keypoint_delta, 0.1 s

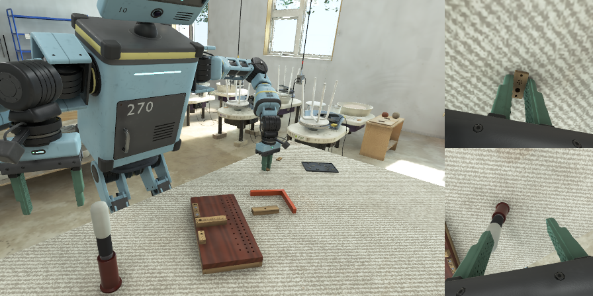R -292 280 416, 0 100 0, -93 0 -36, 72. L 219 531 1120, 0 100 0, -81 0 -59, 16. Base. Camera 1303, 1 37 93, 100 -4 0

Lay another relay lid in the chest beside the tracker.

R501500500500500500500500500 L500503500514500511488500492
